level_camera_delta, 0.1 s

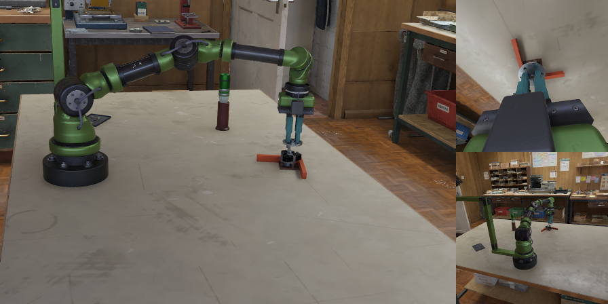R 209 534 1624, 0 100 0, -100 0 0, 14. Camera 633, 2 34 94, 100 -5 0

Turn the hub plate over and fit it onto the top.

R500505506500499500486
